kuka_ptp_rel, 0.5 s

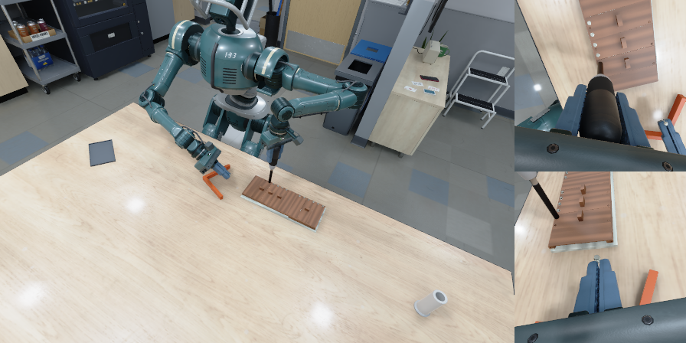R joints 56 0 -76 77 -94 48 -41, 394 231 830, -14 80 -59, 98 18 0, 2. L joints 70 96 -68 133 -87 91 -79, 290 372 922, 0 0 -100, 90 -44 0, 33. Torso joints 340. Base. Camera 1007 639 1612, -64 -29 -71, -49 87 9

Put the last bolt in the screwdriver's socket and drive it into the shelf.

R: PTP_REL {A1 0.13, A2 0.07, A3 0.06, A4 0.20, A5 0.00, A6 0.08, A7 0.21}
R: GRIP(0.0)
L: PTP_REL {A1 3.50, A2 5.79, A3 -4.39, A4 -6.24, A5 8.12, A6 -4.92, A7 -12.36}
L: GRIP(0.0)
SET_torso({t1 -1.5})
